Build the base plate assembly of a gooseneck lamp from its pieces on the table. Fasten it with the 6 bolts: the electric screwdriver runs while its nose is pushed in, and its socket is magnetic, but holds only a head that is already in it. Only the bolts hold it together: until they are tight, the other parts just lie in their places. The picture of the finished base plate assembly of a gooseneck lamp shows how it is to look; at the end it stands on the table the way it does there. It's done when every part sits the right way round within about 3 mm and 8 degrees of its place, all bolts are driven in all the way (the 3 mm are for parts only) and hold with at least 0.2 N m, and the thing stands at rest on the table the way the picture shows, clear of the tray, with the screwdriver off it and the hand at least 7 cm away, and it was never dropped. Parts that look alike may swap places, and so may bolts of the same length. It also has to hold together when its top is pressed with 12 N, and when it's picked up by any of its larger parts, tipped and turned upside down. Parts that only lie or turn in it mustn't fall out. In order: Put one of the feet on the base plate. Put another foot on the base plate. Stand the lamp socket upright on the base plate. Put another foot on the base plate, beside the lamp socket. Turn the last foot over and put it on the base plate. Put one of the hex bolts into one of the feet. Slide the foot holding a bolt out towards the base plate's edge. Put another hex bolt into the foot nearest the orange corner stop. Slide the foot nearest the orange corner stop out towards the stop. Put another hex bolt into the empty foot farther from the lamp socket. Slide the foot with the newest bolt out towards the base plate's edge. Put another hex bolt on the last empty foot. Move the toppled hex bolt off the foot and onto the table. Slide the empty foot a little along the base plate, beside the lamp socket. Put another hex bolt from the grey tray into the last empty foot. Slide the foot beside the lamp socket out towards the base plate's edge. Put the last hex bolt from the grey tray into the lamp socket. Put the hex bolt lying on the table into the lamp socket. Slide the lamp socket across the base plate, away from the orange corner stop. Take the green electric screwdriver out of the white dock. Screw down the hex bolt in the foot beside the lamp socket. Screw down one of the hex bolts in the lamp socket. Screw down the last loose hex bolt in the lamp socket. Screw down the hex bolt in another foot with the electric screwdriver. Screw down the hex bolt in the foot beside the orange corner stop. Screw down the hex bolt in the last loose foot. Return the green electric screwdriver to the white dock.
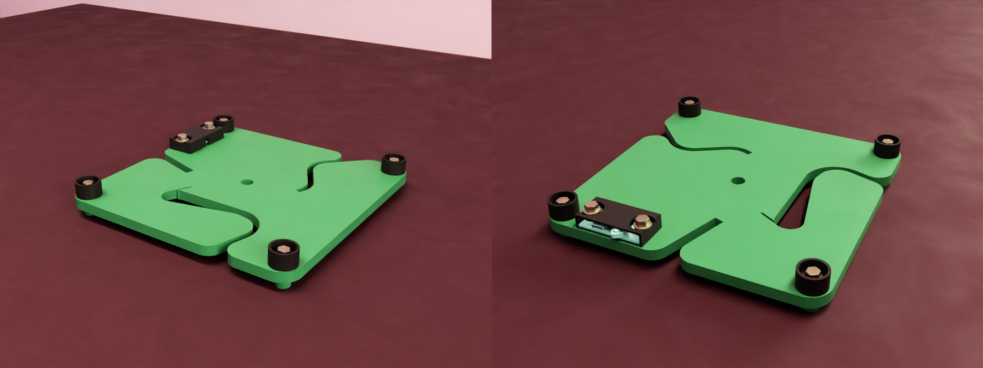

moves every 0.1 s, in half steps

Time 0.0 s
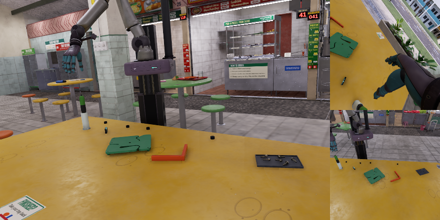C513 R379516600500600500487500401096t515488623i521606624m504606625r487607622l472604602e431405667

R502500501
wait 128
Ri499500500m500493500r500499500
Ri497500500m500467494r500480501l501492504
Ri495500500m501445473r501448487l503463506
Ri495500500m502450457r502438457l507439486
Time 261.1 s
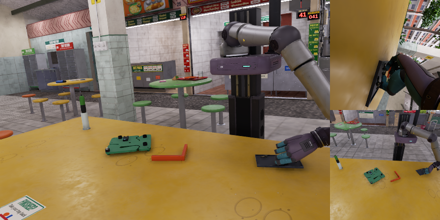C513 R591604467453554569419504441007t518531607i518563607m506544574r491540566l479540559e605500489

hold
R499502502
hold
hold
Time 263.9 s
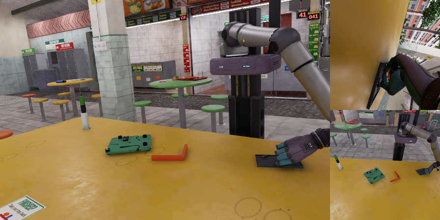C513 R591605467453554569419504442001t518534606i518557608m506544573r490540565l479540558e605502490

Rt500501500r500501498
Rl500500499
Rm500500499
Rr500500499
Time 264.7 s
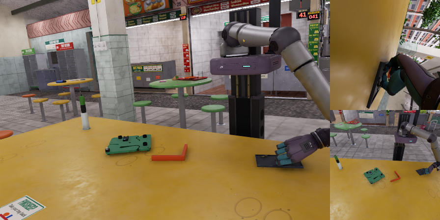C513 R591605467453554569419504441001t518534606i519556608m507544571r490541563l478540557e605501490

R498488503
R501488503
hold
hold
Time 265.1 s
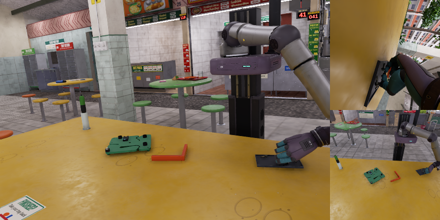C513 R591604467453554569419504441001t518534606i519556608m507544571r490541563l478540557e605500489

Rt500502499
hold
hold
hold
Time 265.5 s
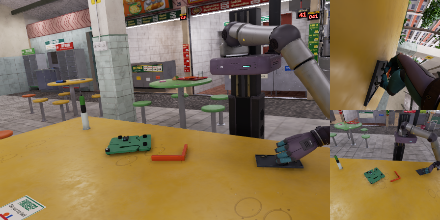C513 R591604467453554569419504441001t517534606i519556608m507544571r490541563l478540557e605499489

hold
hold
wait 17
R499492502
R499478502
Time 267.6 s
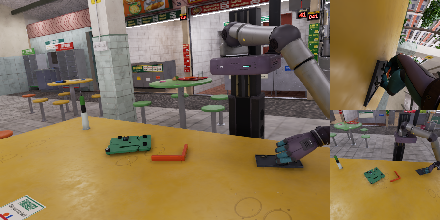C513 R591603467453554569419504441000t517534606i519556608m507544571r490541563l478540557e605499489

R496464502498502499500
R487458508498504496500
R475460515497510493500
R456470526494516491500
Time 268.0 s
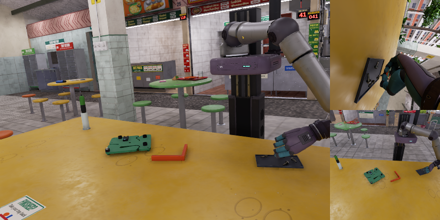C513 R590598468455556570418505443000t517534606i519556608m507544571r490541563l478540557e602492488

R438480535492522487500
R420488543487528484500
R409490549483534482500e402432494
R403492555482536480500
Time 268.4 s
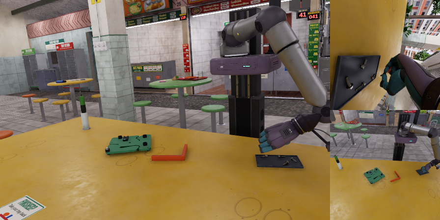C513 R579596474470563571411509454000t517534606i519556608m507544571r490541563l478540557e589482486

R399492557481538482500
R397492556479538481500
R395492555478540483500
R395492555478540483500e391444530
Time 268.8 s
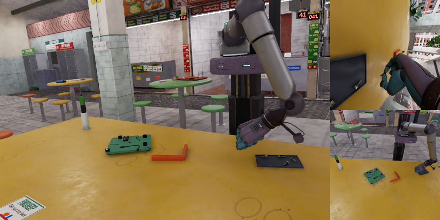C513 R564595482492573568405515473000t517535606i519556608m507544571r490541563l478540557e571472488

R394494556477540484500
R395494559477540487500
R395494559477540487500
R396492560476540489500
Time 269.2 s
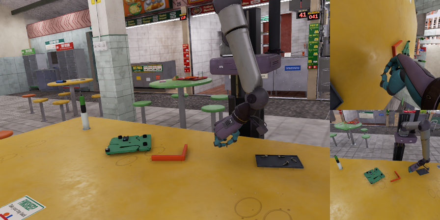C513 R548595490512581558402520492000t517535606i519556608m507544571r490541563l478540557e554463494

R398490561473542489500e408454561
R400488563472542491500
R400488563474542492500
R401490564474542492500
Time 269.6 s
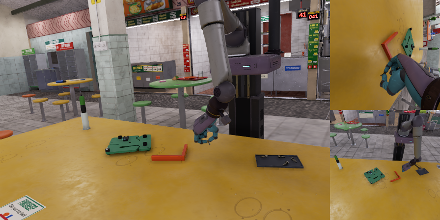C513 R532594499528587541404526511000t517535606i519556608m507544571r490541563l478540557e539456504

R401494564475542495500
R401496564473542496500e428476574
R401496564472544498500
R400496565474544499500
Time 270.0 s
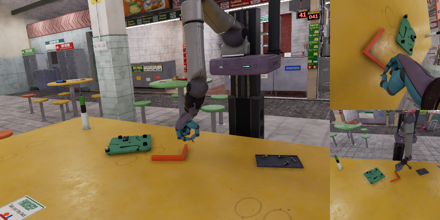C513 R516593508538590520410532529000t517535606i519556608m507544571r490541563l478540557e527452516

R397496566474544499500
R397496566473544501500e440492585
R397498563473544504500
R399498560473544504500
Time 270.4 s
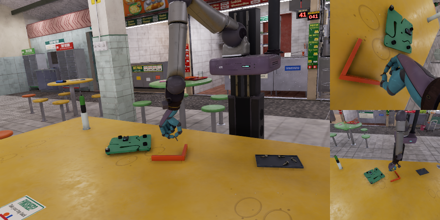C513 R500593517540592497419537545000t517535606i519556608m507544571r490541563l478540557e516450530

R402498559475546505500
R406500560474546506500
R409500559476546508500
R412496559477544509500
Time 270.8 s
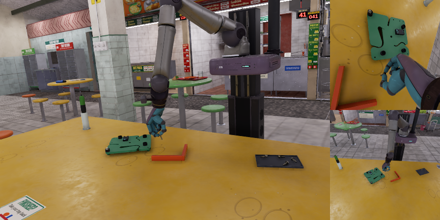C513 R484593525534591474431542559000t517535606i519556608m507544571r490541563l478540557e508451545

R417492555477542509500e473506576
R426492549480538508500
R439498541484532509500
R457508529488522507500
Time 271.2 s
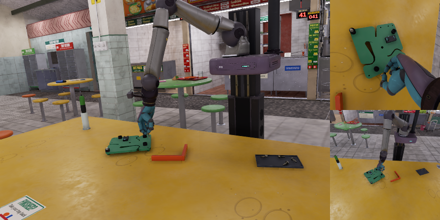C513 R471592532522588458443547568000t517535606i519556608m507544571r490541563l478540557e504452556

R474516516494514506500
R489514509
hold
hold
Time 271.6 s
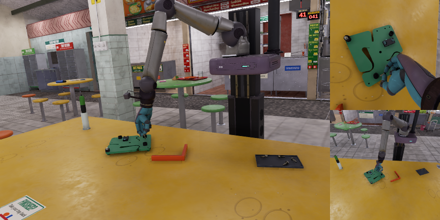C513 R467594534518587454447548570000t517535606i519556608m507544571r490541563l478540557e503454558

R502498501500500500500
hold
hold
hold
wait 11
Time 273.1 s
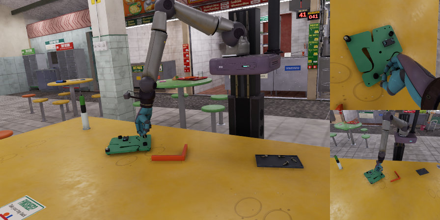C513 R467594535518587454447548570000t517535606i519556608m507544571r490541563l478540557e503454558

Rt501501500
hold
hold
Ri500499500
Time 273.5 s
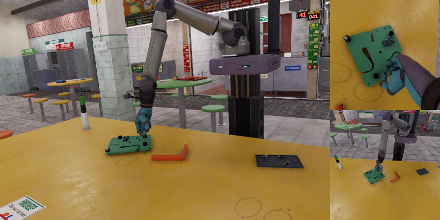C513 R467594535518587454447548570000t518535606i519556608m507544571r490541563l478540557e503454558

hold
hold
Rt500502499i500498499
hold
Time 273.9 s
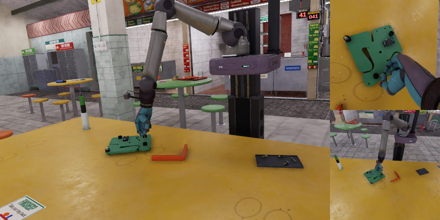C513 R467594535518587454447548570000t518535606i519556608m507544571r490541563l478540557e503454558

hold
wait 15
Rt499502499
hold
R501500498501500498500
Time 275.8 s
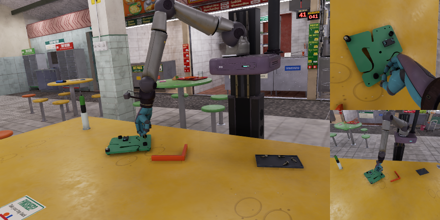C513 R467594535518587454447548570000t518535606i519556608m507544571r490541563l478540557e503454558

R501500498502498497500t500501499
R501500496504498498500
R499498497504498498500m500500501r500500501
R501498496504498498500i500499500
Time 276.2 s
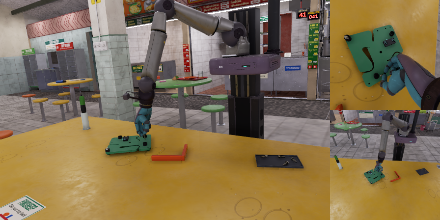C513 R467594534520588456447547570000t517535606i519555608m507544571r490541563l478540557e503455558

R502500497504498498500
R502502497504496498500l501500501
R502500497504496498500t500501500
hold
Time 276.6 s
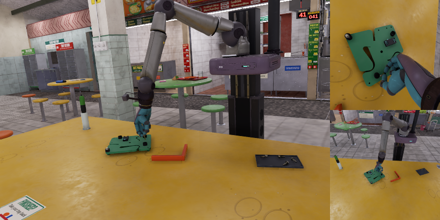C513 R467595533522588458446546570000t517535606i519556608m507544571r490541564l479540557e502456558

R501498498504498498500
R499500497504498498500
R499500497504498498500
R499500497504498498500
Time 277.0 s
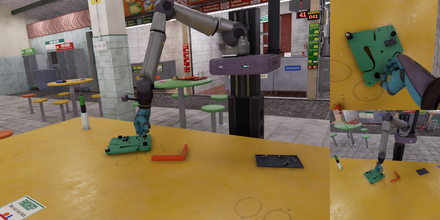C513 R467595533523589460446546571000t517535606i519556608m507544571r490541564l479540558e502456558

R499498497504498498500
R501498496504498498500
R501498496504498498500
R501500496504496498500
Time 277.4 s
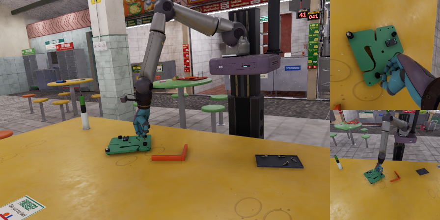C513 R467595532525589463446545571000t517535606i519556608m507544571r490541564l479540558e502457558

R501500496504496498500
R501500496504496498500
R499500497504498498500
R501500498504498498500
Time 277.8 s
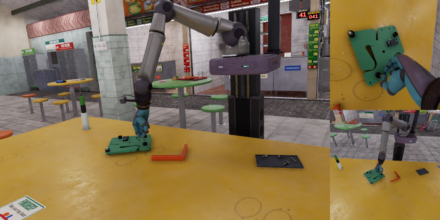C513 R466595532527590465445544571000t517535606i519556608m507544571r490541564l479540558e502458557

R501500498504498498500
R501498498504498498500
R501498498504498498500
R502498497504498498500i500498499
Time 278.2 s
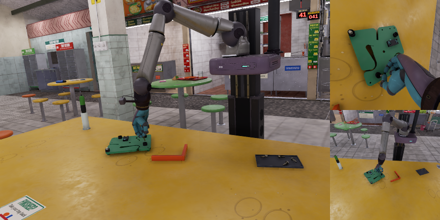C513 R466595532528590467445543571000t517535606i519556608m507544571r490541564l479540558e502459557

R501500496504498498500
R501500496504498498500
R501500496504498498500
R501502496503498499500
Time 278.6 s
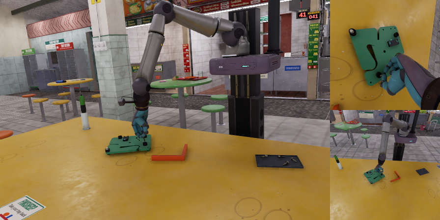C513 R466595531530590470445542572000t517535606i519555608m507544571r490541564l479540558e501459556

R502504497503498499500
R501508498
R503510499
R503510499
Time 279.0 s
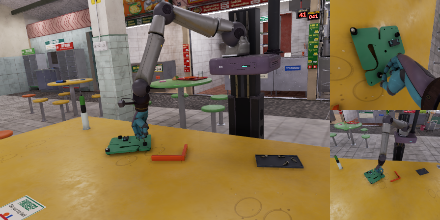C513 R466597530531591471444542572000t517535606i519555608m507544571r490541564l479540558e501461555

R504508501
hold
R502502501
hold
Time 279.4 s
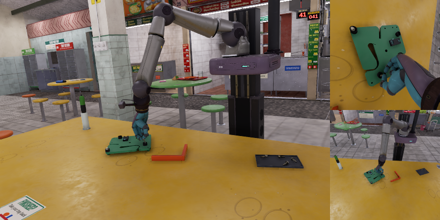C513 R466598530531591471444542572000t517535606i519555608m507544571r490541564l479540558e501462555

R500500500
R499502502
hold
R501502503
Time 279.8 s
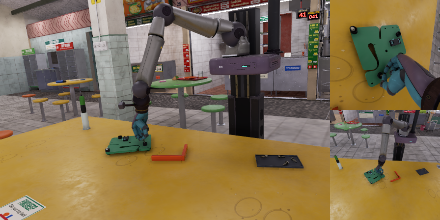C513 R466598530531591471444542572000t517535606i519555608m507544571r490541564l479540558e501462555

hold
hold
hold
R501500503
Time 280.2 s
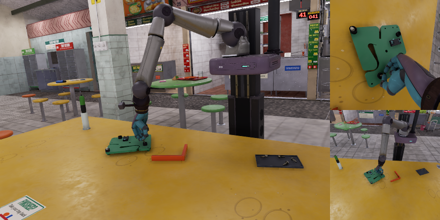C513 R466599531530591471444542572000t517535606i519555608m507544571r490541564l479540558e501462555

R502500501502500501500
R502500501505500503500
R503498499508500506500
R504498501510500507500e512494460
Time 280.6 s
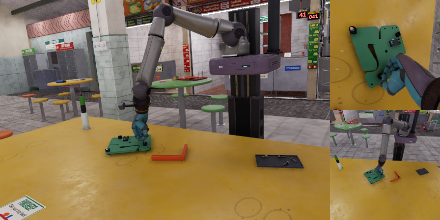C513 R466599531529592473444540573000t517535606i519555608m507544571r490541564l479540558e501462553

R504496501509500508500
R503496499509500508500
R503496499509500508500
R501496498510500507500
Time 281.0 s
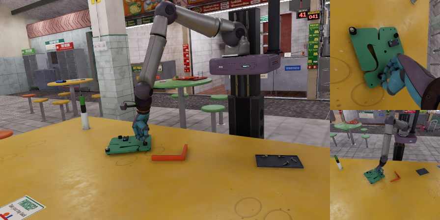C513 R466599531525594478442533574000t517535607i519555608m507544571r490541564l479540558e503461547

R501496498510500507500
R501496498510500507500
R503498499510500507500
R504498498509500508500
